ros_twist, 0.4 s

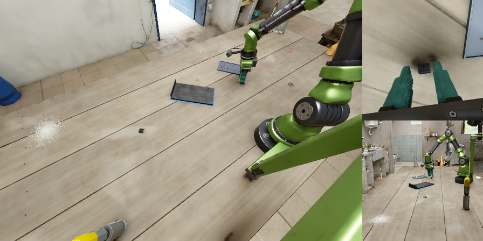R 335 -135 38, -13 -11 -99, 66 -76 -1, 34. Camera 37 463 531, 43 -28 -85, -55 -84 0

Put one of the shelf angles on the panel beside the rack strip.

twist: {linear: {x: -0.001, y: 0.000, z: -0.006}, angular: {x: 0.00, y: 0.00, z: 0.00}}
gripper: {position: 0.034}
